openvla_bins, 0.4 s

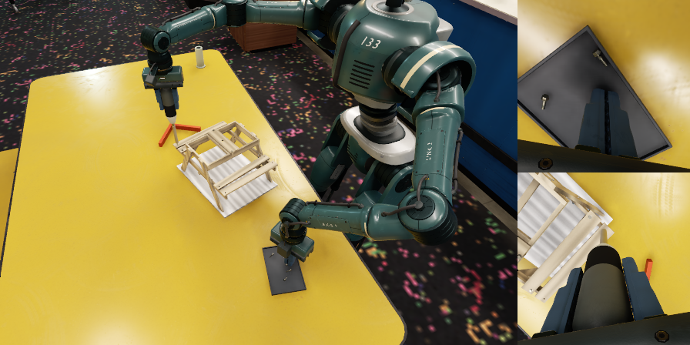R -281 -212 1086, 0 72 70, -99 7 -8, 36. L 88 250 984, 0 72 70, 78 44 -45, 2. Base. Camera 885, 0 -71 -70

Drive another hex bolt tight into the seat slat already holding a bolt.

127 128 129 128 128 128 0 126 104 104 138 88 84 1 128 128 128
